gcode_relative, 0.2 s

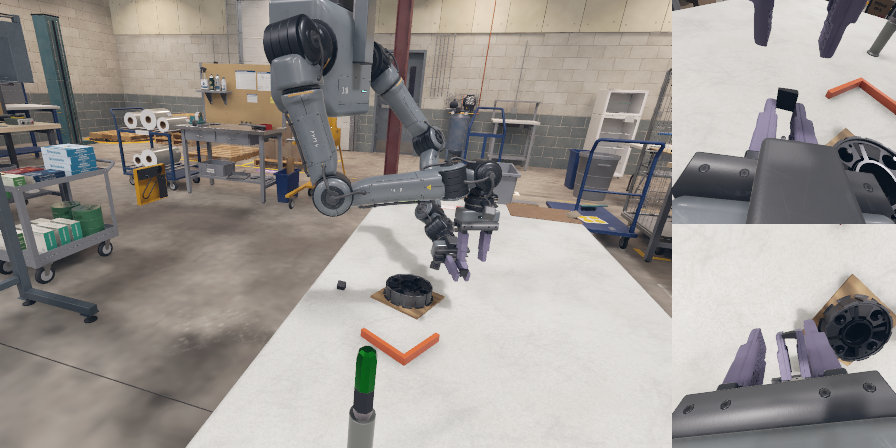R 467 -79 167, 5 -8 -100, -86 -50 0, 44. L 447 -51 93, 48 -83 -27, -87 -50 -1, 19. Base. Camera 508 -1004 549, -39 85 -34, 90 43 4

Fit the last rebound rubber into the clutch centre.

T1 G91 G1 X-1.3 Y1.5 Z-6.3
T2 G91 G1 X0.7 Y-0.4 Z0.2 A0.0 B0.0 C0.0 S10.9
